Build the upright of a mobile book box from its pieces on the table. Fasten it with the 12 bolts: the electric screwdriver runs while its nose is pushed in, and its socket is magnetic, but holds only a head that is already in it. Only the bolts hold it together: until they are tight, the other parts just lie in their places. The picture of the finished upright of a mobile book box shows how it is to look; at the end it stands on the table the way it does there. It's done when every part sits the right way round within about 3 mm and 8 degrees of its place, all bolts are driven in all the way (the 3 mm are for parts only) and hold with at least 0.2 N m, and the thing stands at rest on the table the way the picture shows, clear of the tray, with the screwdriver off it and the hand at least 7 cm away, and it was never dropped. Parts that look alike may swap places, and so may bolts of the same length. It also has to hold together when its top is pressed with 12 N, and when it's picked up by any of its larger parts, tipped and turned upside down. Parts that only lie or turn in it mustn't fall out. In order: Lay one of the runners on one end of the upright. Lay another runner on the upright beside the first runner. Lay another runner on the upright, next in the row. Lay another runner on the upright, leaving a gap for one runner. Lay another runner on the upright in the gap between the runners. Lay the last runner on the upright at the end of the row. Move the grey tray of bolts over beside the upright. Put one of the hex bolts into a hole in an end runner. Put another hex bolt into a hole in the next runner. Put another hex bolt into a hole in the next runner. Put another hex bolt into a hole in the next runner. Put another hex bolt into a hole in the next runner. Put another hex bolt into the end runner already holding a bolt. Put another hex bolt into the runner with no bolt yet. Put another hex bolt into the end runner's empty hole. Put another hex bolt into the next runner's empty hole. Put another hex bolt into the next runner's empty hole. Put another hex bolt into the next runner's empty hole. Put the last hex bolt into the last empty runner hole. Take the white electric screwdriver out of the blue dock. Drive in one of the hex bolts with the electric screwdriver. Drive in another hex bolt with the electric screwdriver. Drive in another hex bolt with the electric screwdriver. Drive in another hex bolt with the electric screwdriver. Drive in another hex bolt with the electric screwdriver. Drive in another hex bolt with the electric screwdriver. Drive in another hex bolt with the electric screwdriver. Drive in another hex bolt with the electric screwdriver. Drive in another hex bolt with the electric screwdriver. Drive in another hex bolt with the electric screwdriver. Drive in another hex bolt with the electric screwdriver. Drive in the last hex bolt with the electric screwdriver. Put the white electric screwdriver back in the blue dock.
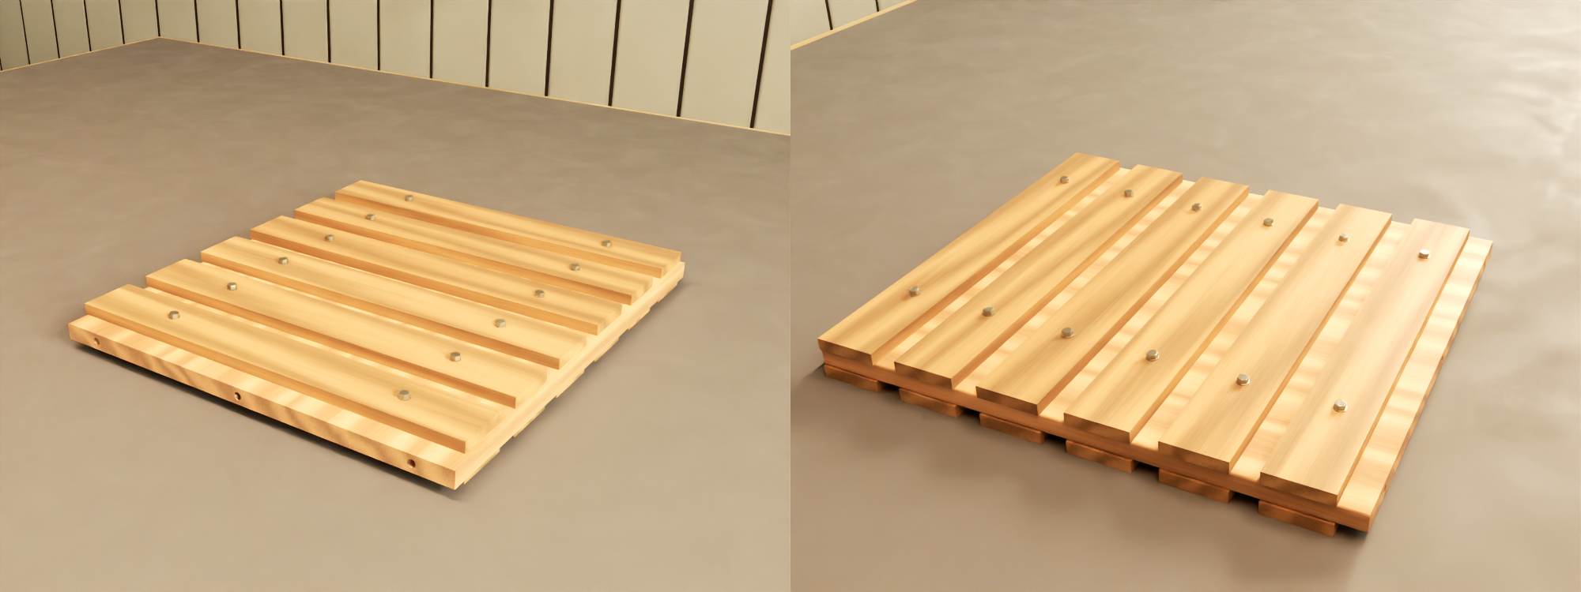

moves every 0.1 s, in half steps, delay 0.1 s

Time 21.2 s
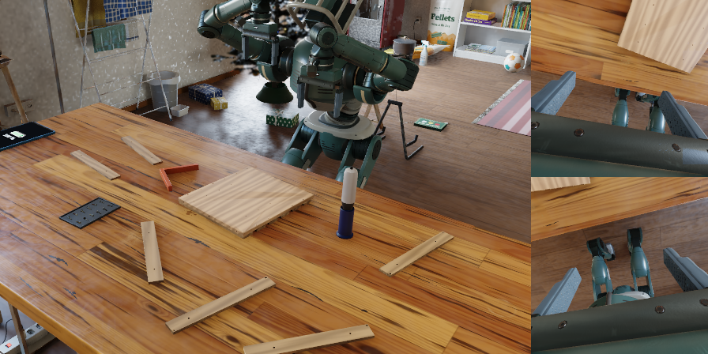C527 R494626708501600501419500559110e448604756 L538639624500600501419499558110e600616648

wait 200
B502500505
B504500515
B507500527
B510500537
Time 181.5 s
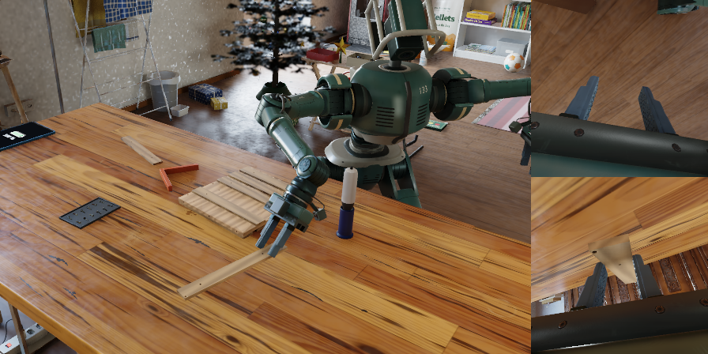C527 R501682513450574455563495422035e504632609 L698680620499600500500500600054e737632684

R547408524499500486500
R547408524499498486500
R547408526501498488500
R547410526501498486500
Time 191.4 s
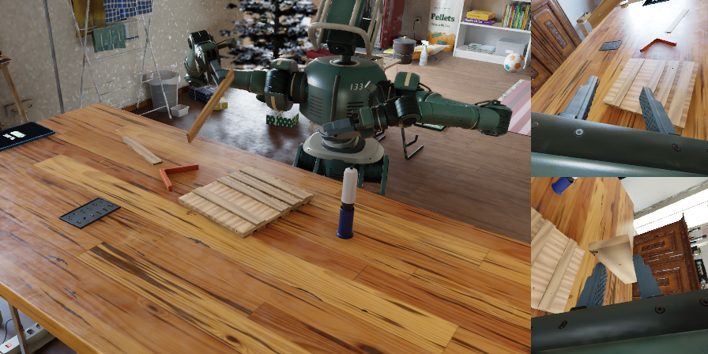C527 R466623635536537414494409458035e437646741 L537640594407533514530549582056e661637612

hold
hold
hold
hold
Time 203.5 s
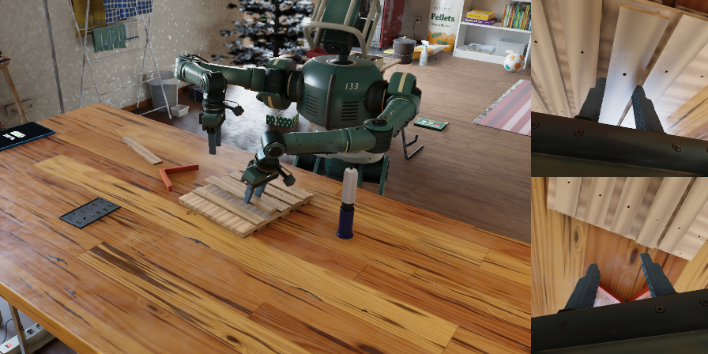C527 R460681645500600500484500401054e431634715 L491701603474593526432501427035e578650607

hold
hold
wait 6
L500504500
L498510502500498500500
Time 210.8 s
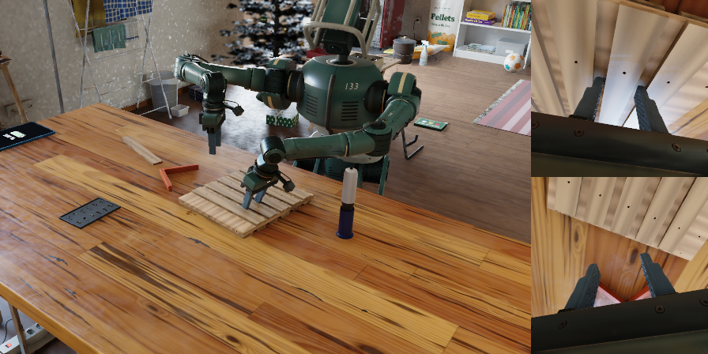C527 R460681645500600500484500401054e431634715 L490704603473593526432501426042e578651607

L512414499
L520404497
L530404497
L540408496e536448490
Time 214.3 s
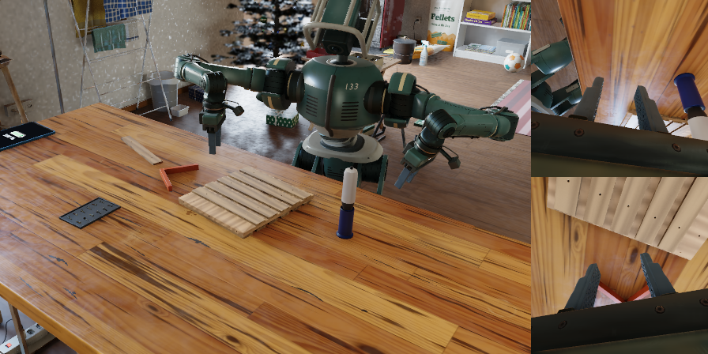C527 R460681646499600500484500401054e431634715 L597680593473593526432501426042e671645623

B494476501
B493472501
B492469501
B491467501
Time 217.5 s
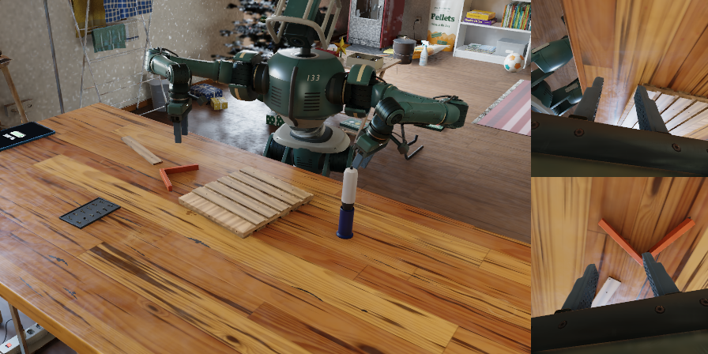C527 R430681667498600501483501402059e401634736 L569680615473593525433501426042e642645645

R438526547517544517500
R432528551519550521500
R430528551517550525500
R430528553515548529500
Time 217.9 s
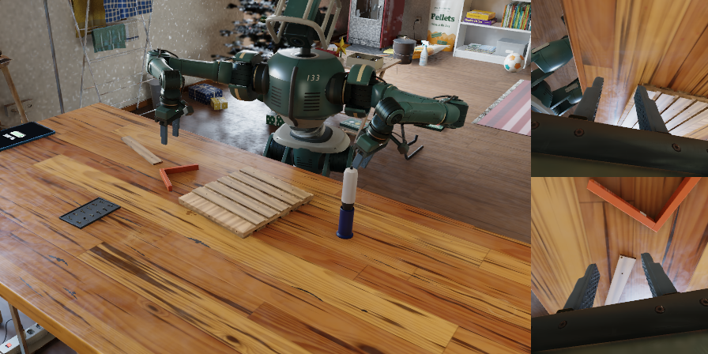C527 R417686677489598515453508412056e401637740 L569680615473593525433501426042e642645645

R430528553515548529500
R440534543511540526500
R455542532507528520500
R475538519505516512500
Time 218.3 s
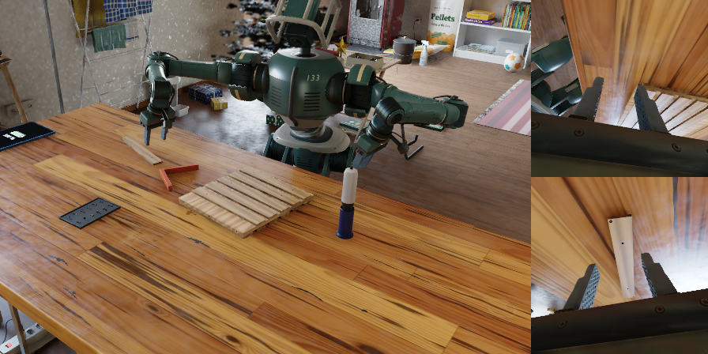C527 R402693688477592530425503434056e401641745 L569680615473593525433501426042e642645645

R490530508
R498516500500500502500
hold
hold
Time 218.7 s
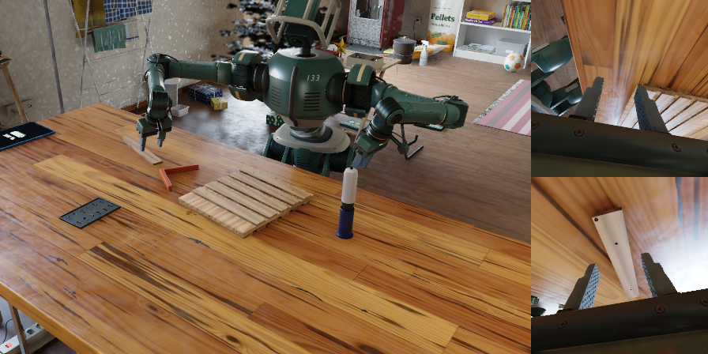C527 R398700690474590534420500440056e401642745 L569680615473593525433501426042e642645645

hold
hold
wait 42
R500504500
R500514502
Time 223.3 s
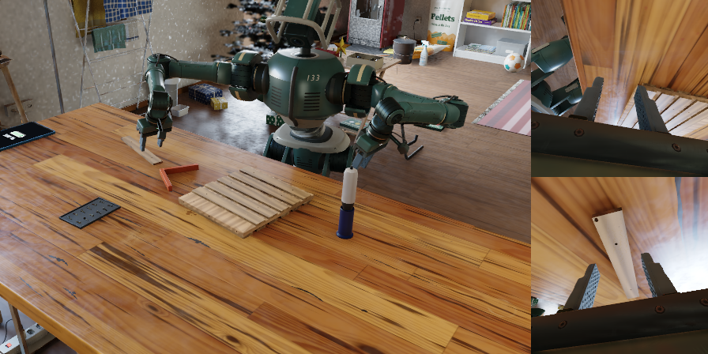C527 R399699690474590534420500439056e401642745 L569680615473593525433501426042e642645645

R498526506
R496534508e500500504
R496536508
R498532504
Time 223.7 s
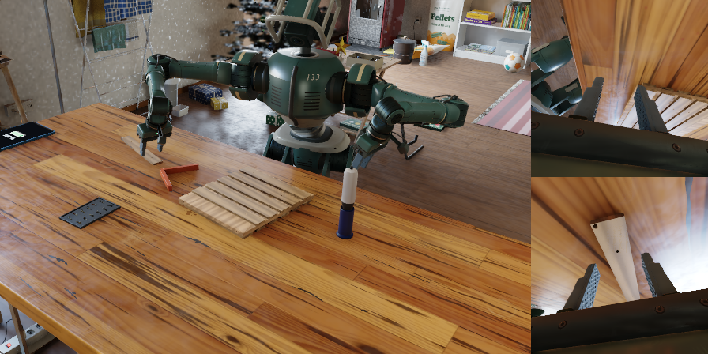C527 R398705691474590534420500439056e401643746 L569679615473593525433501426042e642645645

R500524500
R500512498
hold
hold
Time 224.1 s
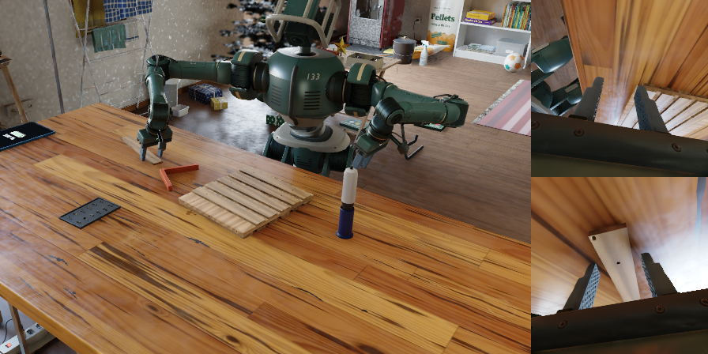C527 R398710691474590534420500439056e401643745 L569680615473593526433501426042e642644645

R500500500500500500460
R500500500500502500460
R500500500500502500460
R500498500500500500460
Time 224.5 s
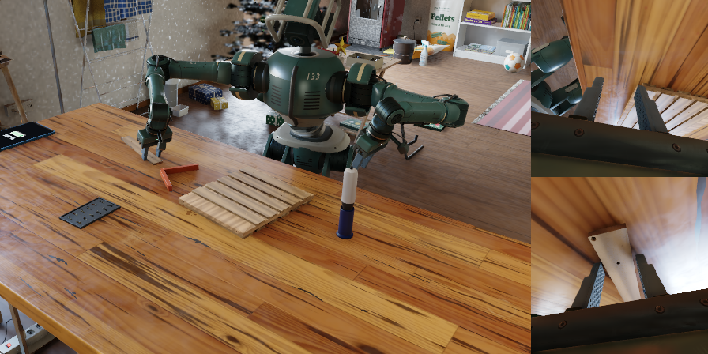C527 R398710691474590534420500440038e401643745 L569680615473593525433501426042e642644645

R500498500500498500464
hold
R500500500500500500500
hold
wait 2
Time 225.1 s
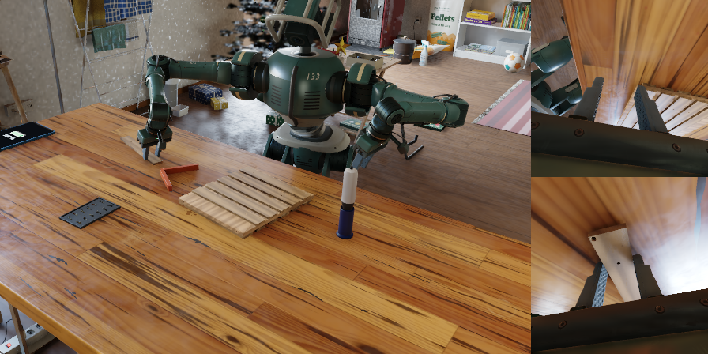C527 R398710691474590534420500440035e401643746 L569680615473593525433501426042e642644645

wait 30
R500492500
R500476498
R506456494500500496500
R517436485498500490500
R531428471497500482500
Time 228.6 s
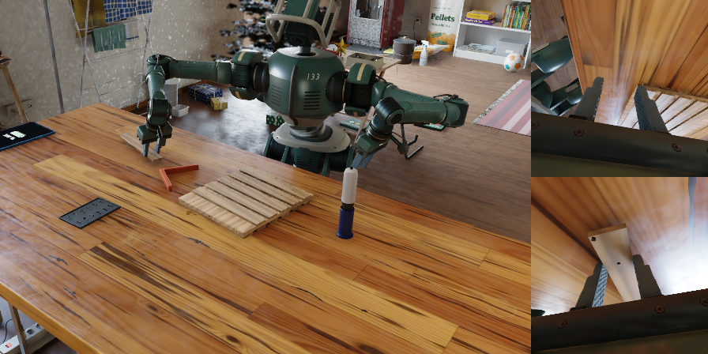C527 R398704691475591534420501440035e401643746 L569680615473593525433501426042e642644645

R548434456495500472500
R558442444494500464500
R563446441492500460500
R565448441490500460500 L494498502502498502514
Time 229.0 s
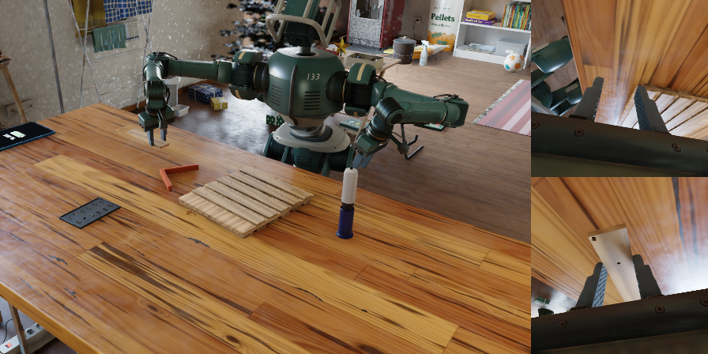C527 R408690682494595530422514439035e401639740 L569680615473593525433501426042e642644645

R567446441488500459500e504478460 L478494505506492508500
R567444439488500459500 L454490510513484517500
R567442435488500459500 L427484517521476525500
R567442435486500459500 L409480518527472531500
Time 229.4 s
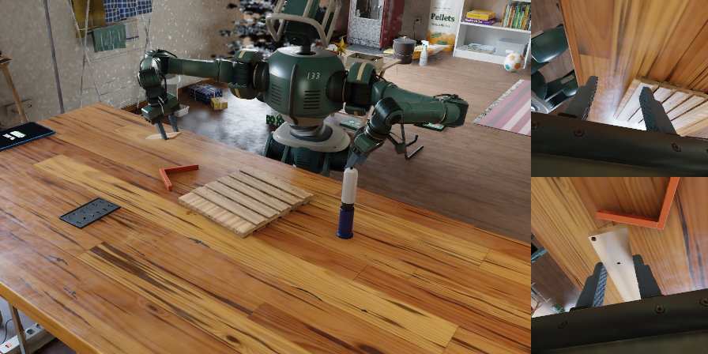C527 R423678669523595523429532437035e401635731 L564678617465590528438500422056e642644645

R565442437486502461500 L403476520531470533500
R565444439484502461500 L399472522533470533500
R563442437484502461500 L399472522537472534500
R561438437484502461500 L399472524539474534500
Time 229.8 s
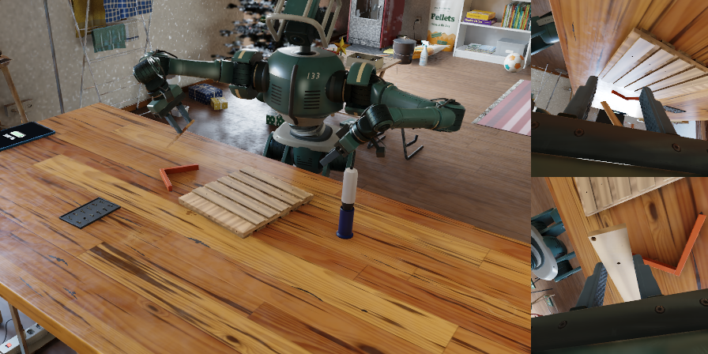C527 R438666655550585513441545433035e403633722 L543673621439571535455506411056e638647641

R563438437482502461500 L401474524539476534500
R563438439480502461500 L403474524541478534500e475524481
R563436439480504461500e513500467 L403472522543480534500
R563436439482504463500 L403470520543482534500
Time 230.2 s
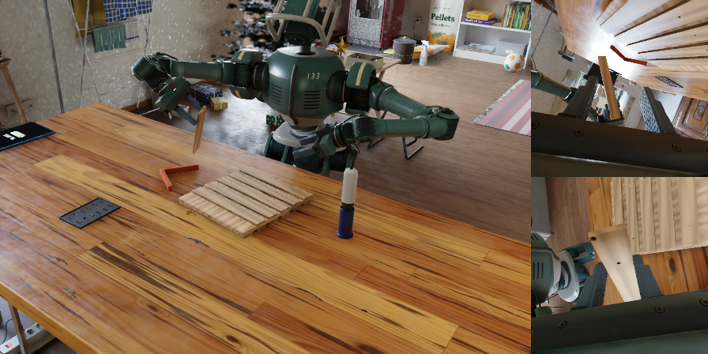C527 R452652641573568502454551427035e406634713 L521668626419543539468524408056e633652637

R563434437480506463500 L403468518545484532500
R561440441481506465500 L409470518541488530500
R556454450485504473500 L421476519529492523500
R552468462491504484500 L439482515517496515500
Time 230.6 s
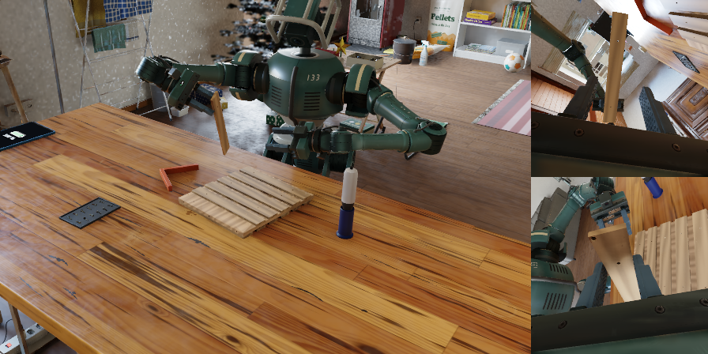C527 R466638627589545491466551421035e409635705 L501661630408510538470546416056e622662631

R539484474494502492500 L457490512510498506500
R527494485 L472496509
hold
hold
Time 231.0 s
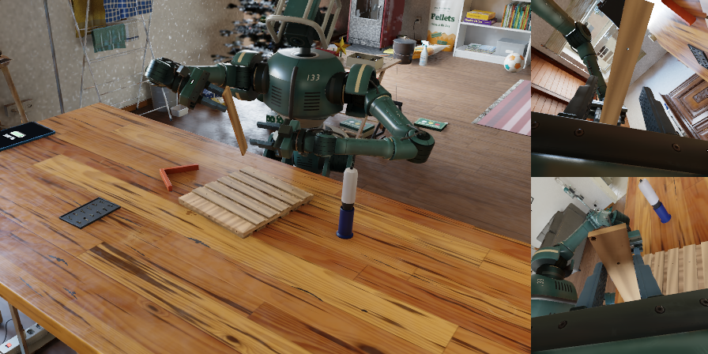C527 R474633621592537488469550419035e412635700 L490659632407501537469551420056e614666628

hold
hold
hold
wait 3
B502500493
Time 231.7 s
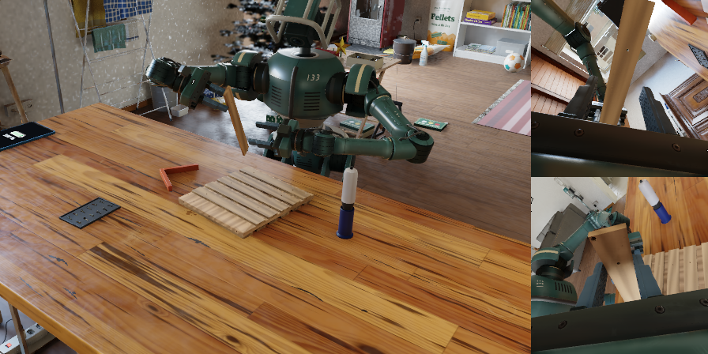C527 R475633621592538487469550419035e412635700 L490659632407501537469551420056e614666628

B506499478
B510497461
B513496447
R498500500500500498500 B515496440
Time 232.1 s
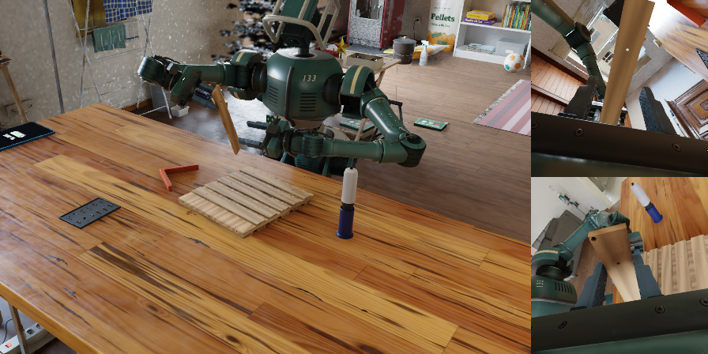C527 R464633624590538480462550422035e409635705 L480659634410501544462551423056e606666622

R500500500 B515496441
B513496450
B509497465
B504499483
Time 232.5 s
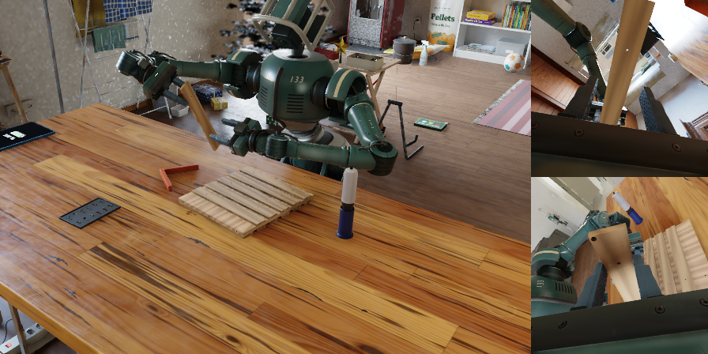C527 R443633632586537465450550429035e402635723 L461659639419501558450551430056e583666606

hold
hold
hold
hold
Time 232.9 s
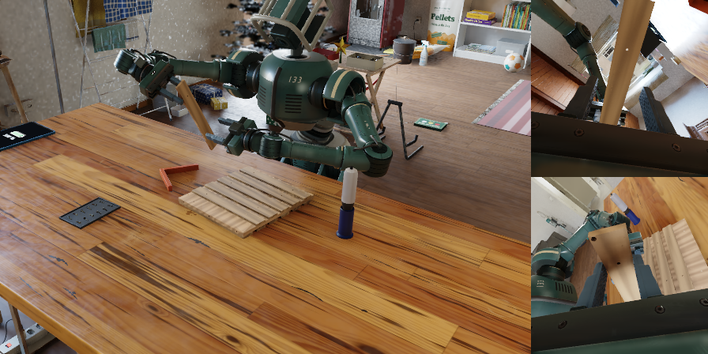C527 R442633633586537464449550430035e402635726 L460659640420501560449551431056e578666604

hold
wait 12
L490500508
L477498515
L469498521
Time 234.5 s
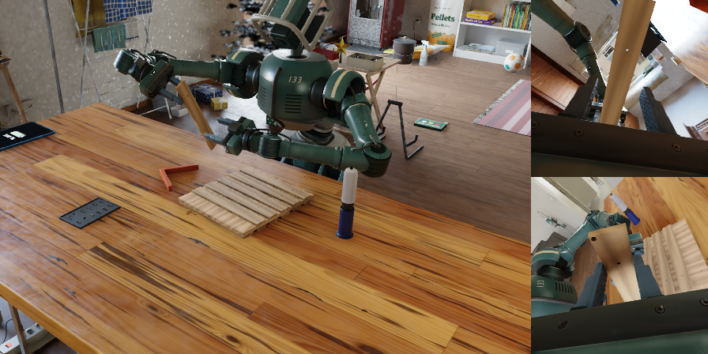C527 R442633633586537464449550430035e402635726 L458659641420501559449551431056e578666604

L465498525
L469498523
L477500517
L490500508
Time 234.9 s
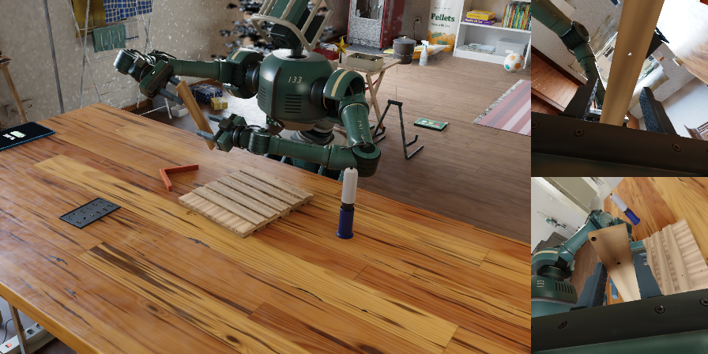C527 R442633633586537464449550430035e402635726 L451658646420501560449551431056e569666603

hold
L500500500
L500500500500500502460
L500500500500500502460
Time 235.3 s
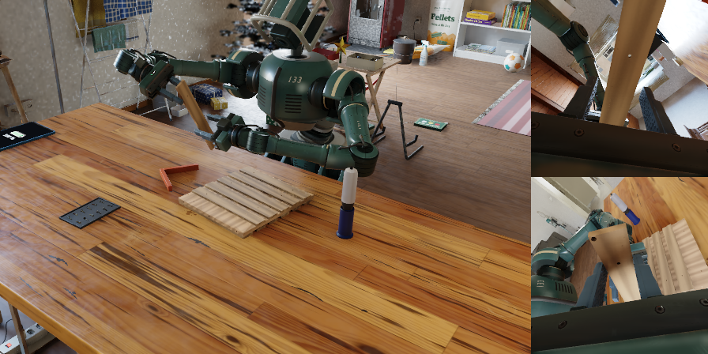C527 R442633633586537464449550430035e402635726 L450658647420501560449551431055e569666603

L500500500500500500460
L500500500500500500460
L500500500500500500490
L500500500500500500490
L500500500500500500490
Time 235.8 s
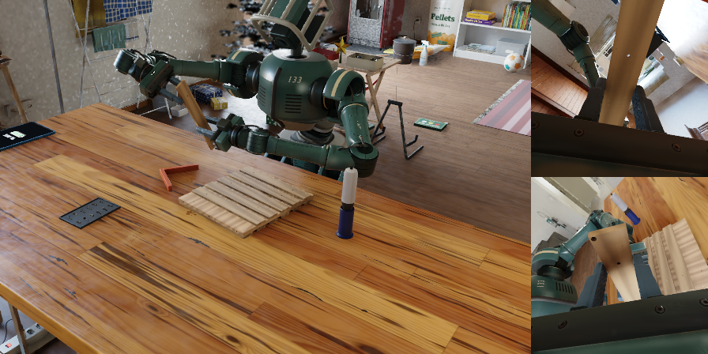C527 R442633633586537464449550430035e402635726 L450659646420500559449551431035e569666603

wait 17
R500500500500500500518
hold
hold
hold
R496500502 L504500496
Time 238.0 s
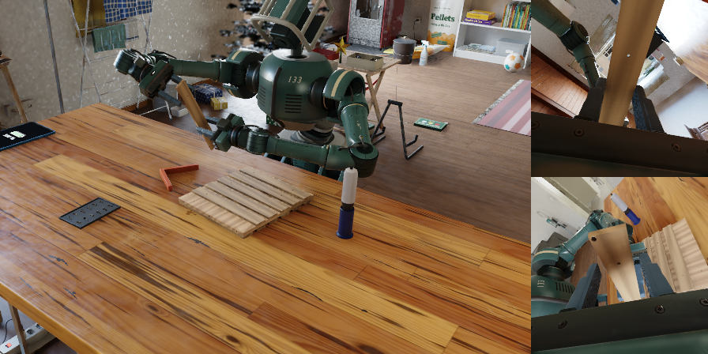C527 R442633633586537464449550430053e402635726 L450659647420500560449551431035e569666603

R483500511 L519500487
R469504525 L531504471496500498500
R456508540502500504500 L534518453480500489500
R450520552504500508500 L531532441465502478500
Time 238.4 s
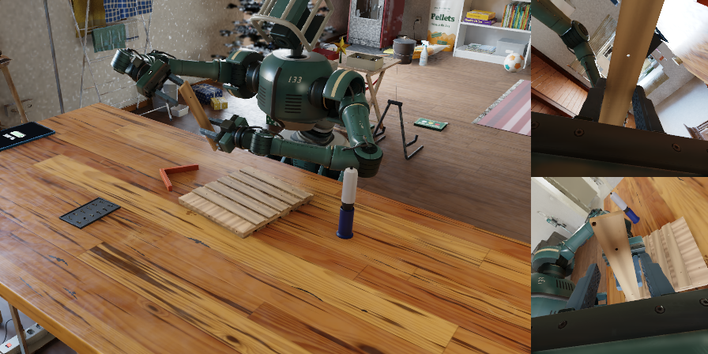C527 R439634636586537464449550430053e401636728 L454659643420501559449550430035e573666603

R455538560505500514500 L521544435455504470500
R465556565509500520500 L513550432449506468500
R473566569513500527500 L511550430447510466500
R477572571513498529500 L513548430449512466500
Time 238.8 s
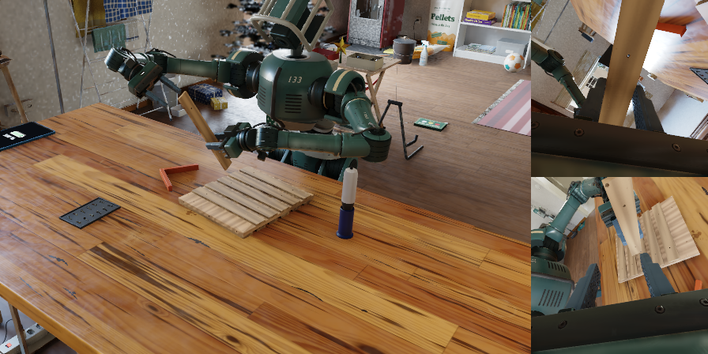C527 R429642648581547465444548433053e399637739 L459668630425535556455536418035e575652601

R477572571513498529500 L515546433449512466500e464438500
R475572571513500529500e503504562 L517544433450514464500
R473570571513500531500 L517542431452516462500
R475568569513500531500 L517542429454518462500
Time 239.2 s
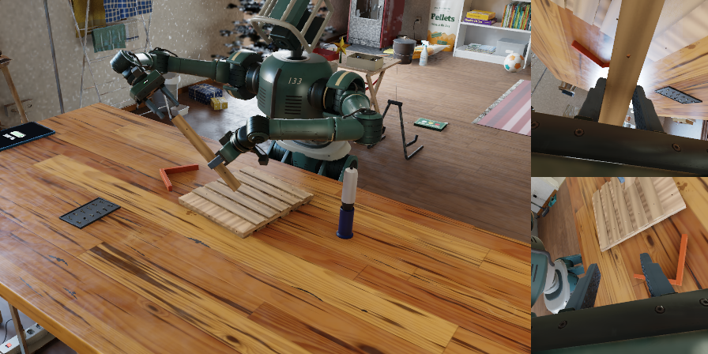C527 R424658664569566471434541437053e399639753 L463678615444572542453515413035e568639601

R475570567515500529500 L515544427456520460500
R477566565513500527500 L515544427458522460500
R479558559511498524500 L517544431460524458500
R484546549509498520500 L517546437464522460500
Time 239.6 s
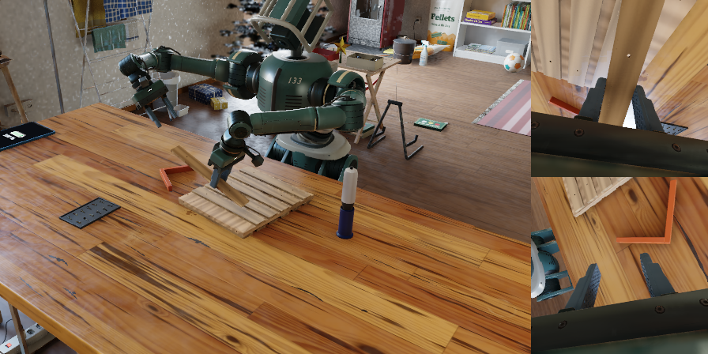C527 R418672679553582477426531440053e401641765 L467687599474594521443502418035e554632604

R488532536507500514500 L510552450473516469500
R491520522506500510500 L507556468483512479500
R496508510 L505548484492506490500
L500532496496502498500
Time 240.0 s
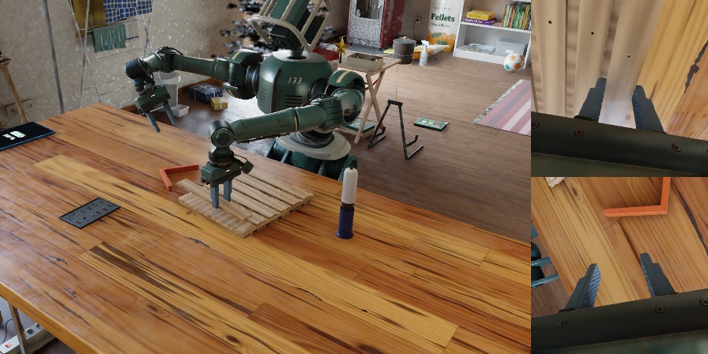C527 R415680687543589482423525441053e402642771 L470698587500600502433501426035e541633607

L500518500
R500500500
hold
hold
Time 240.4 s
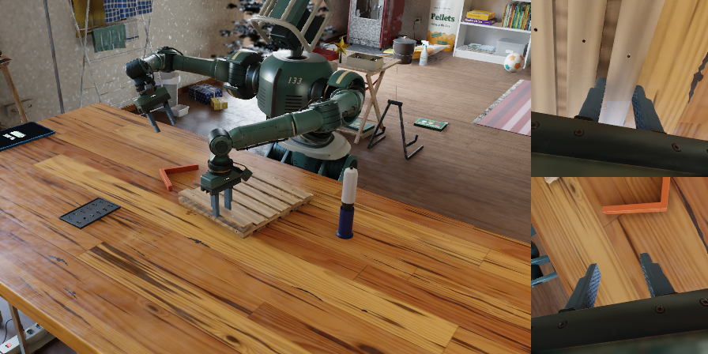C527 R415680688542589483423525441053e402642771 L470703587501600500432501426035e540635607

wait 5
L500502500
L500508498
L500512498
L500510500
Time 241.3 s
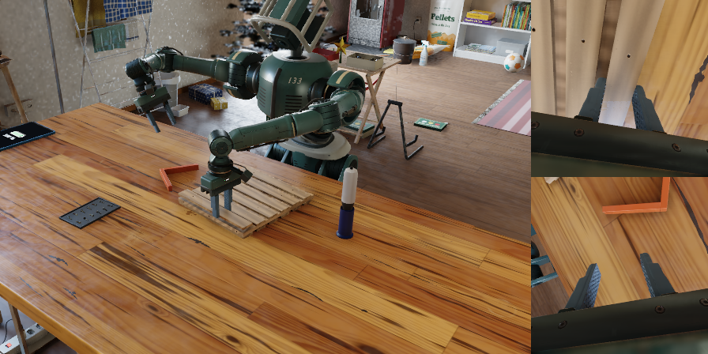C527 R415680688542589483423525441053e402642771 L470704586501600500432501426035e540636607

L500508500
L500506500
L500506500
L500504502
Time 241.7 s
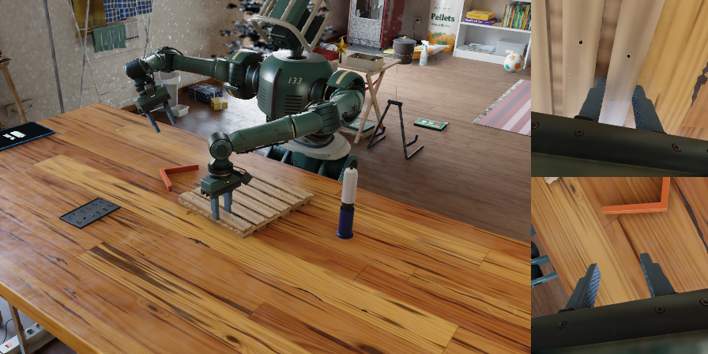C527 R415680688542589483423525441053e402642771 L470705586501600500432501426035e540637607

hold
hold
L502504500
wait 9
L502506500
L500506500
hold
L500506498
L502506498
L504506498
hold
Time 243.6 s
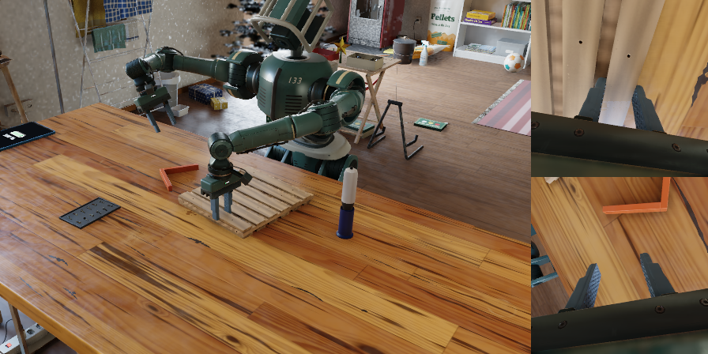C527 R415680688542589483423525441053e402642771 L470705587501600500432501426035e540637607

L504506500
hold
L500502502
L500502502502500498500
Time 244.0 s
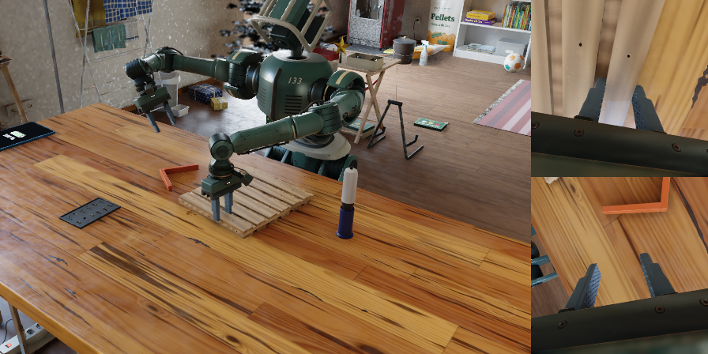C527 R415680688542589483423525441053e402642771 L470706586501600500432500426035e541637606

hold
hold
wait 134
L500502502500500500514
L500502502500500500507
